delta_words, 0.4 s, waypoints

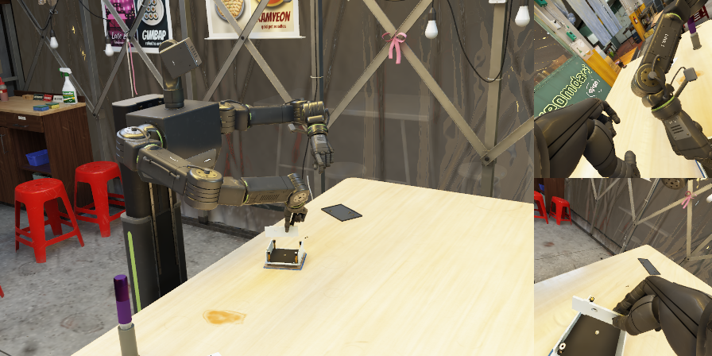R 33 718 1677, -24 97 7, 32 1 95, 0, tips 12 31 105, 19 42 105, 5 44 105, -9 35 50, -18 34 45. L 133 538 1672, -1 100 -10, -15 9 98, 30, tips 13 -10 91, 13 -69 92, 5 -37 62, -8 -34 55, -18 -33 50. Base. Camera 837, -1 31 95, 100 5 0

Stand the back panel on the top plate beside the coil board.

R right 22 down 22 away 54 tipaway 1 cw 2 tipleft 3t502507498i500500500m500498499r500500500l500500500 L right 21 down 90 away 59 tipaway 3 ccw 1 open 1t500500500i500500500m500500500r500500500l500500500 B500500500
